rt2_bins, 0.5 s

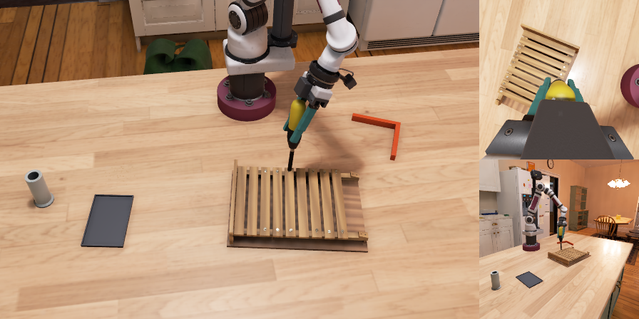R 301 61 161, 16 -40 -90, -98 -16 -10, 34. Camera 1131 -171 995, -67 9 -74, 13 99 0

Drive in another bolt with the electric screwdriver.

0 135 125 129 135 142 128 178
